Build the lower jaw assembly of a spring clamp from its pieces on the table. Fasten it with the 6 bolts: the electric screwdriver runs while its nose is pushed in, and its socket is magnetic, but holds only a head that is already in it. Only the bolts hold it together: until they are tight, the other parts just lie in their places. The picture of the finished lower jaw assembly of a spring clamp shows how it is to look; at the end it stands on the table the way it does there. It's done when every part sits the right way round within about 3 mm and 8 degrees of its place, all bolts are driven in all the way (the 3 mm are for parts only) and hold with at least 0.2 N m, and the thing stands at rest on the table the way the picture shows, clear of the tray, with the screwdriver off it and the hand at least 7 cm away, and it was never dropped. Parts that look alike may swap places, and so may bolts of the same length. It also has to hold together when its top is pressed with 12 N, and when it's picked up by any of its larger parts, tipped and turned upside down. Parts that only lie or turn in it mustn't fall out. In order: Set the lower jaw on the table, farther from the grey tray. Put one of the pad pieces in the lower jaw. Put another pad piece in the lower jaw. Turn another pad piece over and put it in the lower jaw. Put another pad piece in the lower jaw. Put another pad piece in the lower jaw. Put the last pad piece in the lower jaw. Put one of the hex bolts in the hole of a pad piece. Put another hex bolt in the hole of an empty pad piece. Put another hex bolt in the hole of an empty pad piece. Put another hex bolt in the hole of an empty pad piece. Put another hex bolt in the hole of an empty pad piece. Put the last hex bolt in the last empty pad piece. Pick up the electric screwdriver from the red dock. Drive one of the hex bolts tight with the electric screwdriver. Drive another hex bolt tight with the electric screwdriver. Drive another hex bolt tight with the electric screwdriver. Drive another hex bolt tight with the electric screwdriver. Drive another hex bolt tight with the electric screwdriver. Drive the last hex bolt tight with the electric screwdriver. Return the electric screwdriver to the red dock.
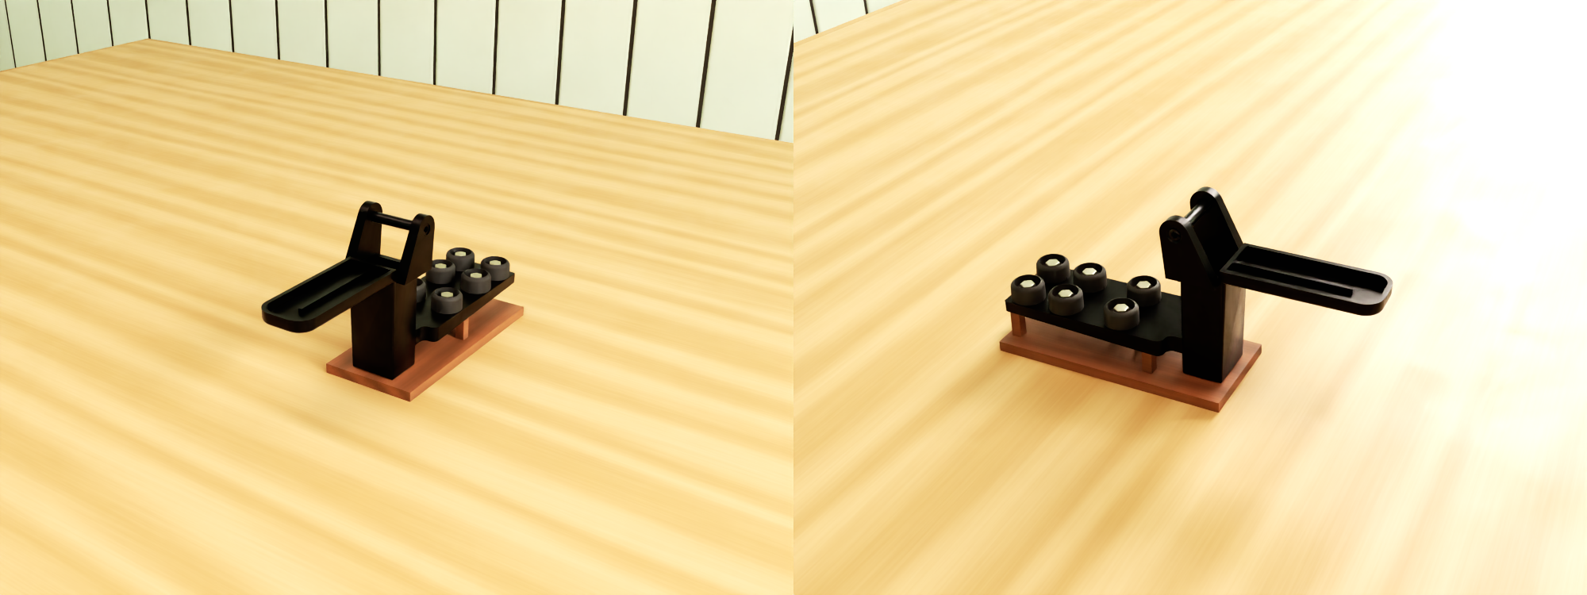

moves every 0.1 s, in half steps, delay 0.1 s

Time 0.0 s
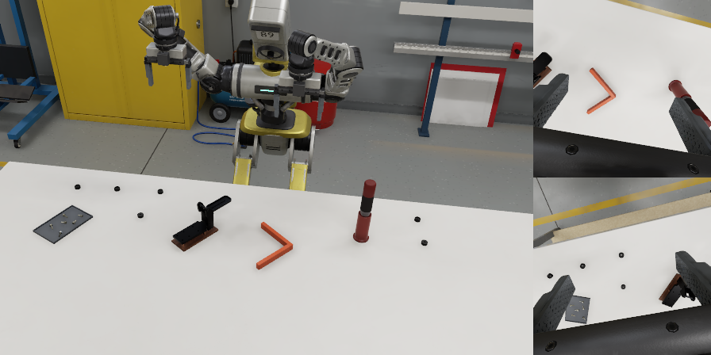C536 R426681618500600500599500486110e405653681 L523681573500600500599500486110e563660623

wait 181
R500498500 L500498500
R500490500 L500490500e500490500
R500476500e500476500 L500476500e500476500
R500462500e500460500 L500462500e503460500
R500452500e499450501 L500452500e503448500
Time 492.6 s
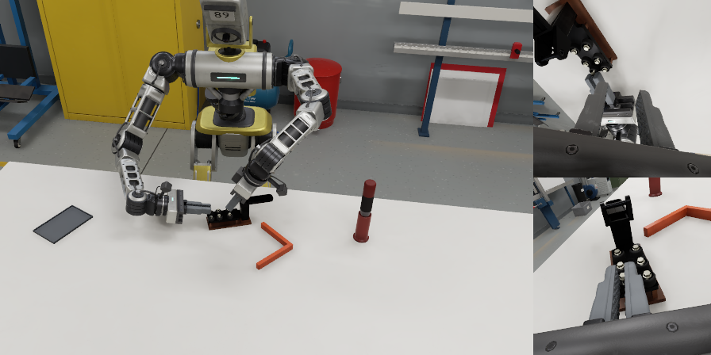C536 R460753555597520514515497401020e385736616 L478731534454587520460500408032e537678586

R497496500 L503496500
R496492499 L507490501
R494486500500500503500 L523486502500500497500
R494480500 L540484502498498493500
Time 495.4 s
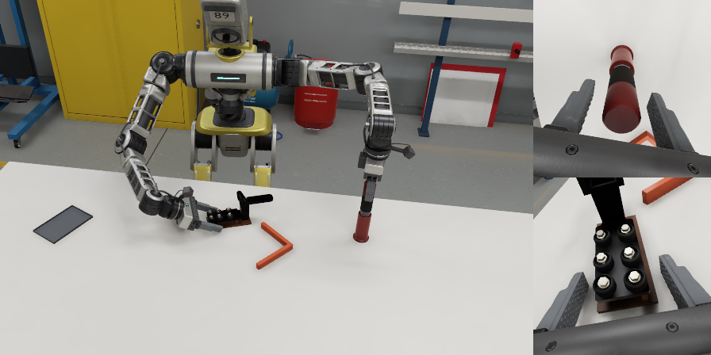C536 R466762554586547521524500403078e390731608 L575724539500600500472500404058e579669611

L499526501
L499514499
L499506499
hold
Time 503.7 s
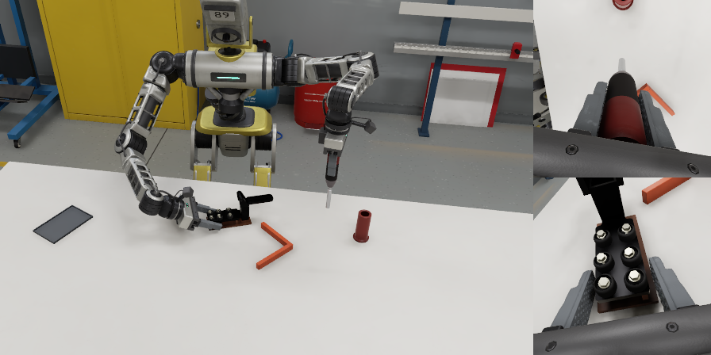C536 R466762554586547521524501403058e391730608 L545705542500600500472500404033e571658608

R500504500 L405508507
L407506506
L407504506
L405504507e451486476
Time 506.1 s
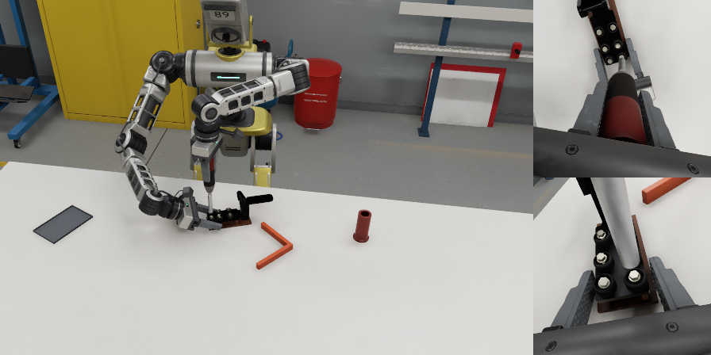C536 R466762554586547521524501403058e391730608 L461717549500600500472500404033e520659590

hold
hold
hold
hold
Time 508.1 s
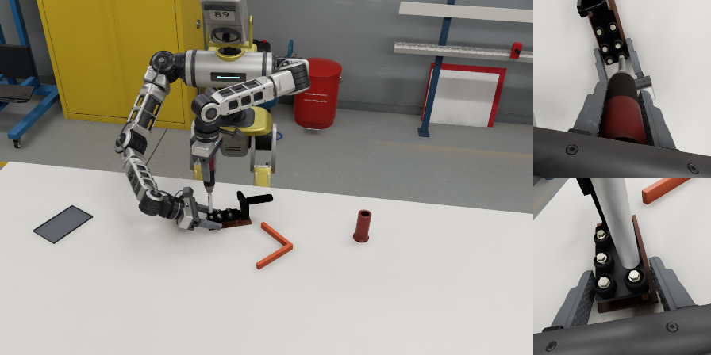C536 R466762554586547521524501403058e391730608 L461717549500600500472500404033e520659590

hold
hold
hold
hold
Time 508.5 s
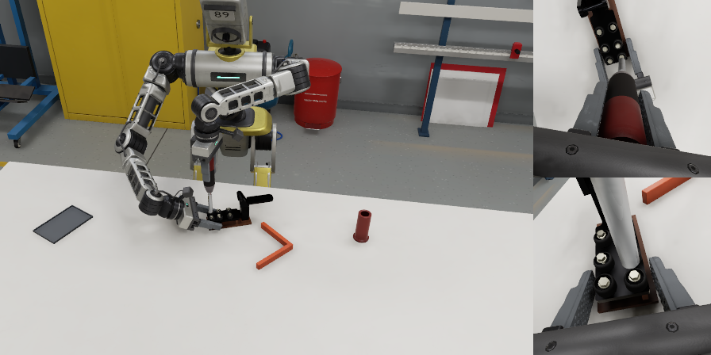C536 R466762554586547521524501403058e391730608 L461717549500600500472500404033e520659590

hold
hold
hold
hold
hold
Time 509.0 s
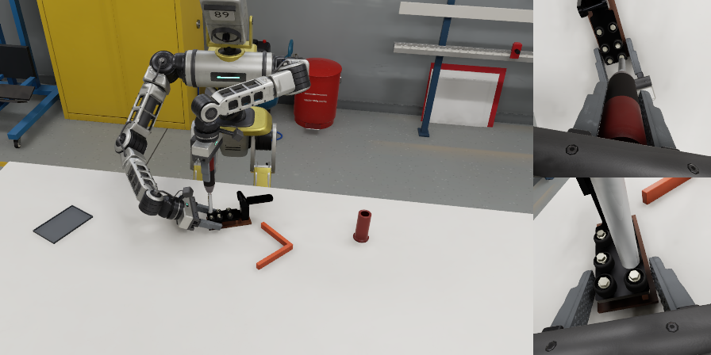C536 R466762554586547521524501403058e391730608 L461717549500600500472500404033e520659590

hold
hold
hold
hold
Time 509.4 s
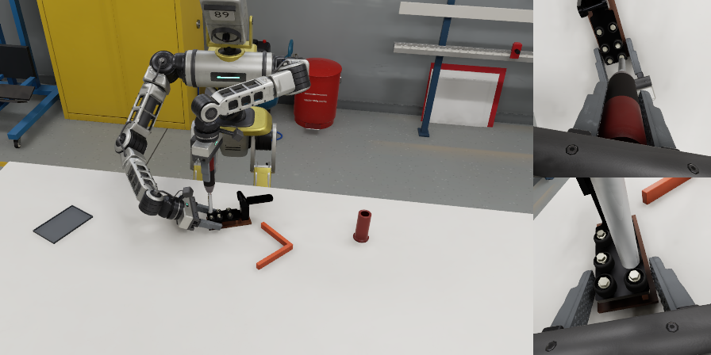C536 R466762554586547521524501403058e391730608 L461717549500600500472500404033e520659590

hold
hold
hold
hold
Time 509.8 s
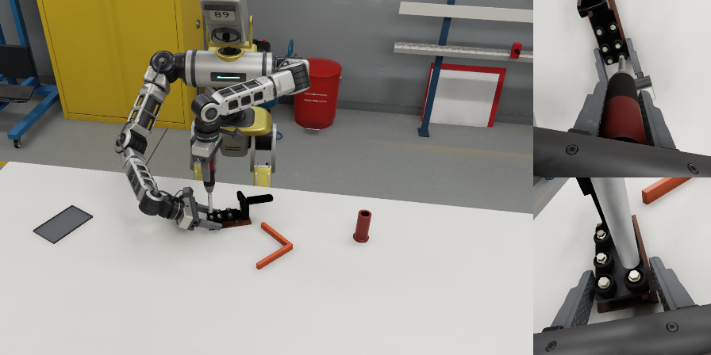C536 R466762554586547521524501403058e391730608 L461717549500600500472500404033e520659590

hold
hold
hold
hold
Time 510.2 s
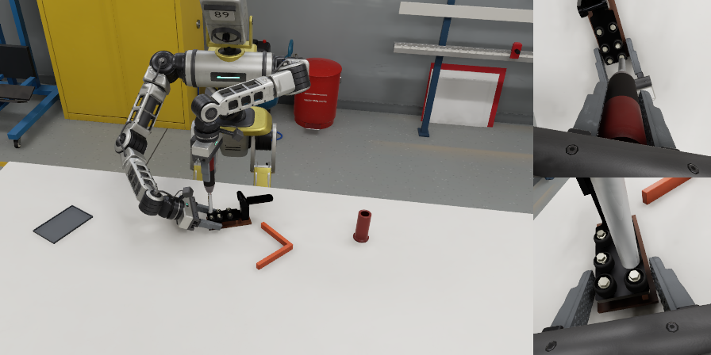C536 R466762554586547521524501403058e391730608 L461717549500600500472500404033e520659590

hold
hold
hold
hold
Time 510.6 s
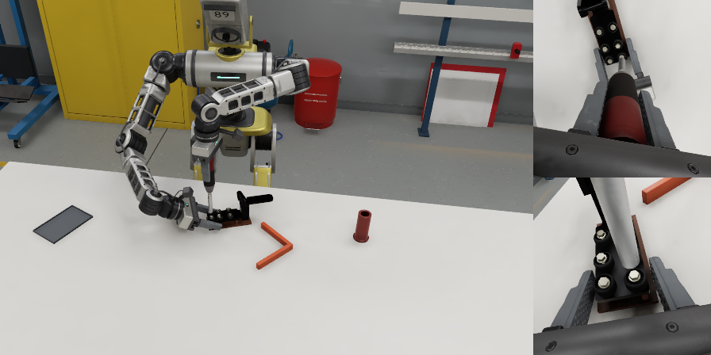C536 R466762554586547521524501403058e391730608 L461717549500600500472500404033e520659590

hold
hold
hold
hold
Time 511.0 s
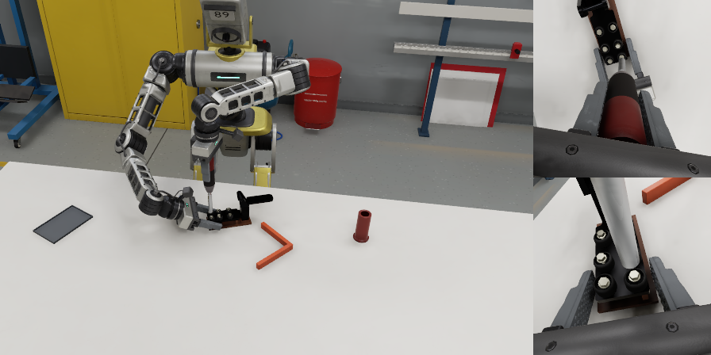C536 R466762554586547521524501403058e391730608 L461717549500600500472500404033e520659590

hold
hold
hold
hold
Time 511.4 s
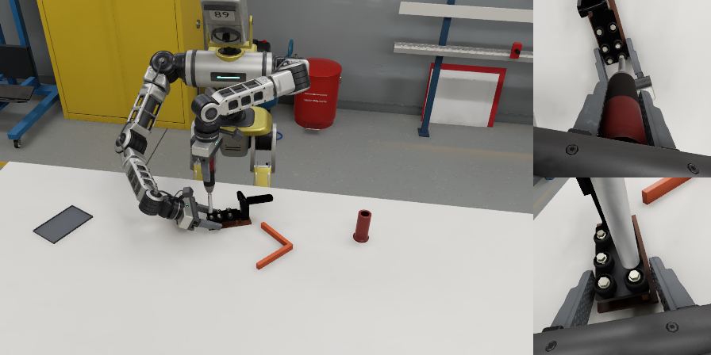C536 R466762554586547521524501403058e391730608 L461717549500600500472500404033e520659590

hold
hold
hold
hold
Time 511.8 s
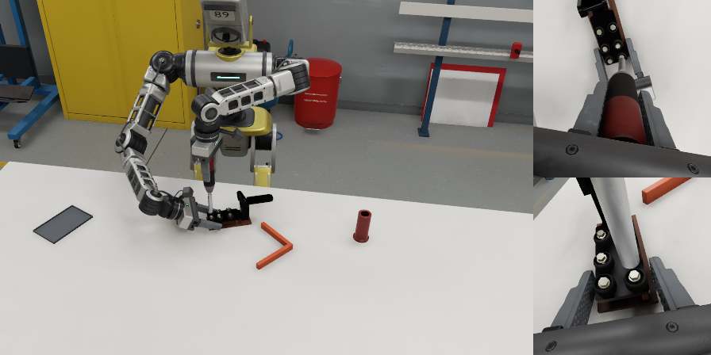C536 R466762554586547521524501403058e391730608 L461717549500600500472500404033e520659590

hold
hold
hold
hold
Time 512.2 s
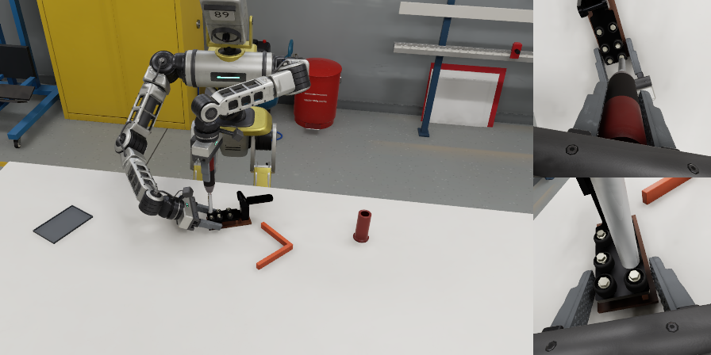C536 R466762554586547521524501403058e391730608 L461717549500600500472500404033e520659590

hold
hold
hold
hold
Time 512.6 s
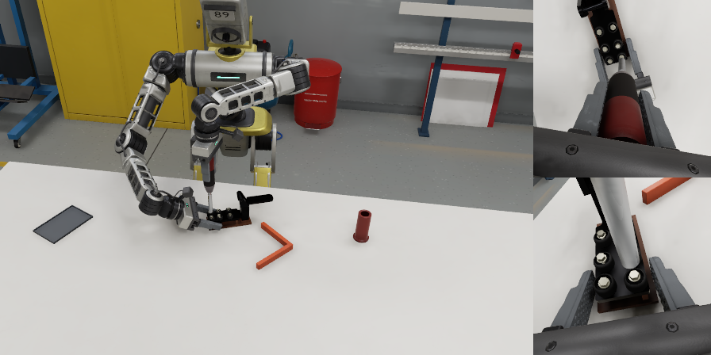C536 R466762553586547521524501403058e391730608 L461717549500600500472500404033e520659590

hold
hold
hold
hold
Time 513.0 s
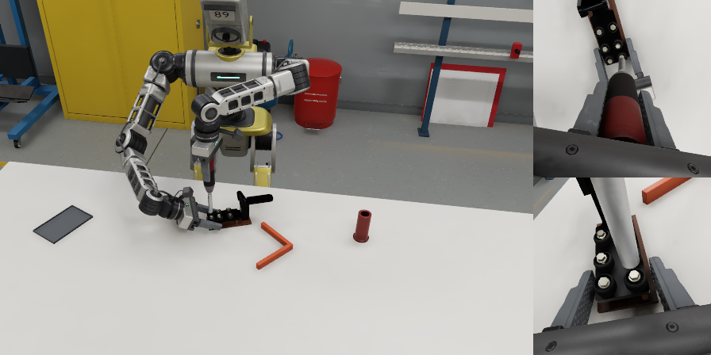C536 R466762553586547521524501403058e391730608 L461717549500600500472500404033e520659590

hold
hold
hold
hold
hold
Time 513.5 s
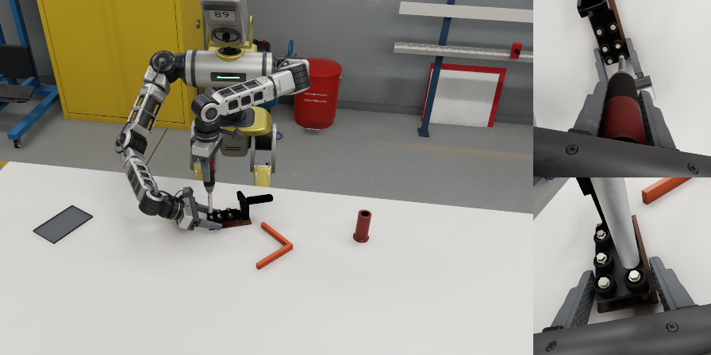C536 R466762553586547521524501403058e391730608 L461717549500600500472500404033e520659590

hold
hold
hold
hold
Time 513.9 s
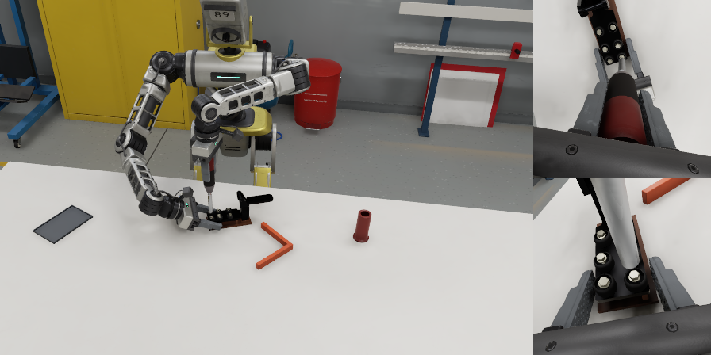C536 R466762553586547521524501403058e391730608 L461717549500600500472500404033e520659590

hold
hold
hold
hold
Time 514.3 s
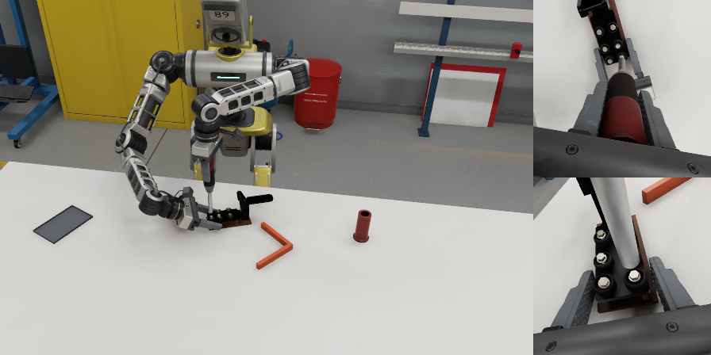C536 R466762553586547521524501403058e391730608 L461717549500600500472500404033e520659590

hold
hold
hold
hold
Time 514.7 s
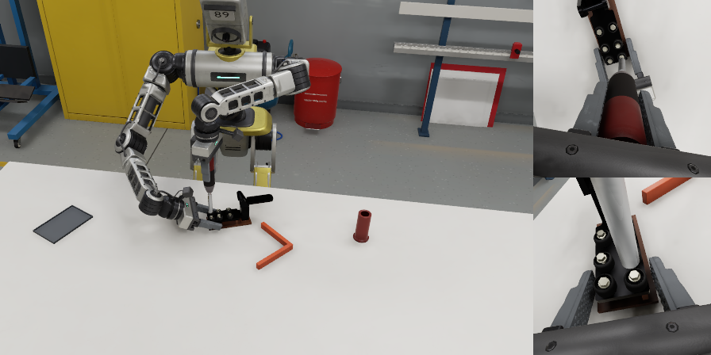C536 R466762553586547521524501403058e391730608 L461717549500600500472500404033e520659590

hold
hold
hold
hold
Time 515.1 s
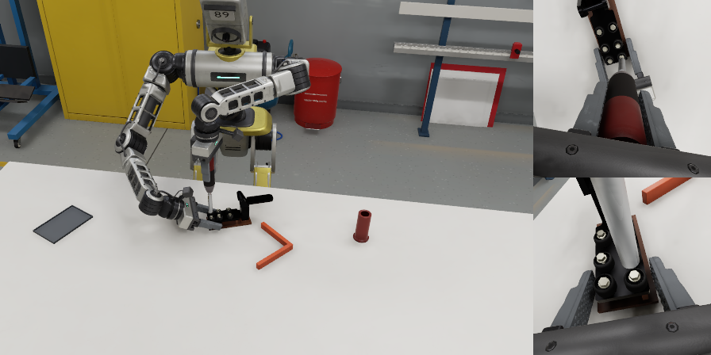C536 R466762553586547521524501403058e391730608 L461717549500600500472500404033e520659590

hold
hold
hold
hold
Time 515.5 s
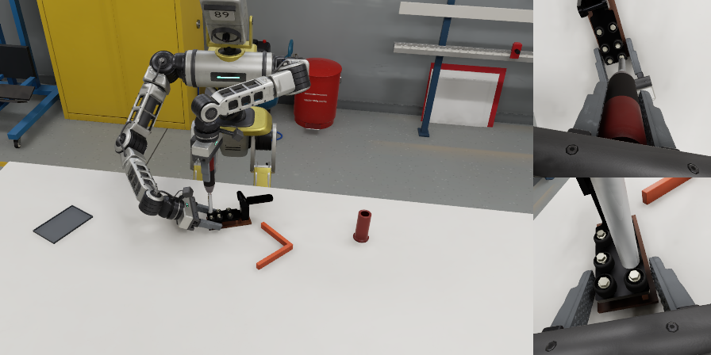C536 R466762553586547521524501403058e391730608 L461717549500600500472500404033e520659590

hold
hold
hold
hold
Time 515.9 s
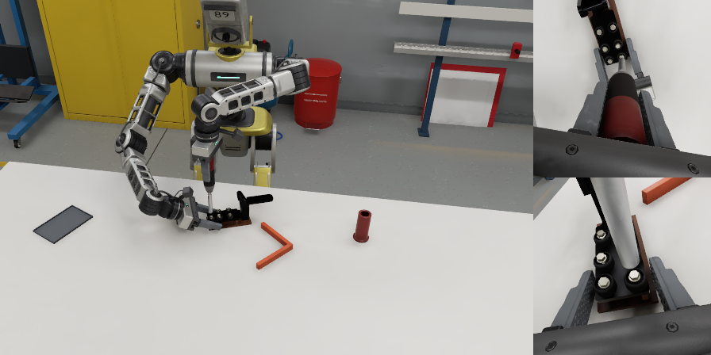C536 R466762553586547521524501403058e391730608 L461717549500600500472500404033e520659590

hold
hold
hold
hold
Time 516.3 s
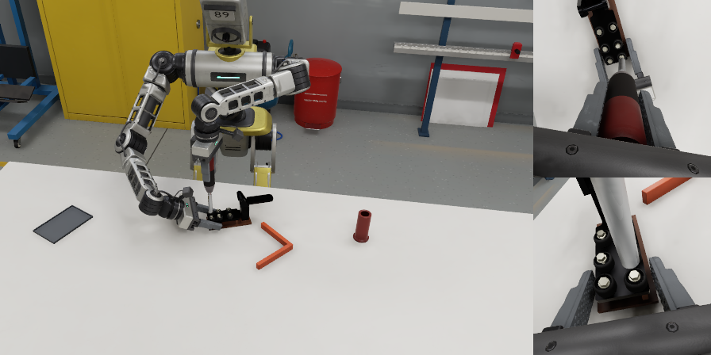C536 R466762553586547521524501403058e391730608 L461717549500600500472500404033e520659590

hold
hold
hold
hold
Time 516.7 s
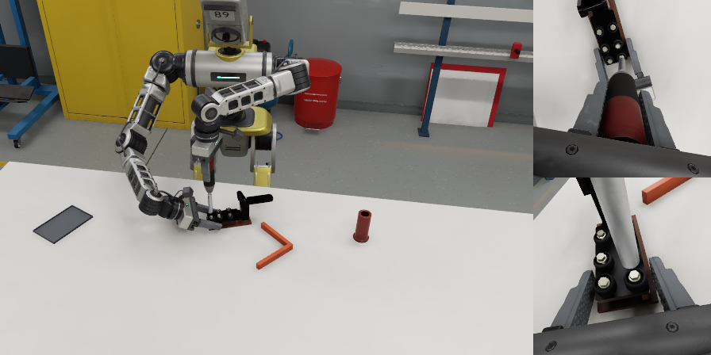C536 R466762553586547521524501403058e391730608 L461717549500600500472500404033e520659590

hold
hold
hold
hold
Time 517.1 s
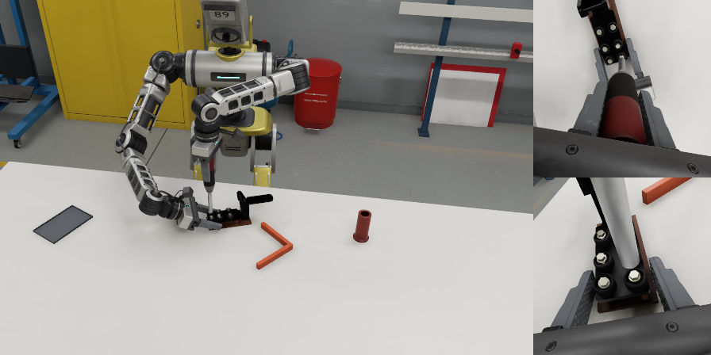C536 R466762553586547521524501403058e391730608 L461717549500600500472500404033e520659590

hold
hold
hold
hold
